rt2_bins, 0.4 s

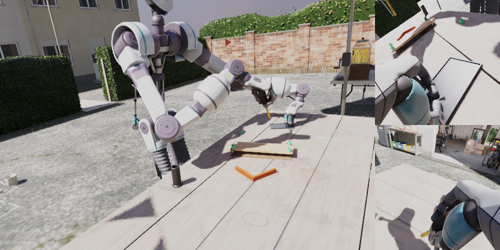R 556 180 1027, -3 40 -92, 98 19 5, 22, tips 22 37 153, 33 77 154, 8 81 153. L 569 570 761, -6 -4 -100, 7 100 -5, 1, tips 25 -43 132, 27 -73 135, 9 -55 84. Base. Camera 1056 -1065 1352, -61 73 -31, 78 61 -11

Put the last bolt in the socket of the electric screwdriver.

0 128 128 128 128 128 128 240 128 128 128 128 128 128 128 128 128 128 128 128 128 128 128 240 128 129 128 128 128 128 128 128 131 128 128 128
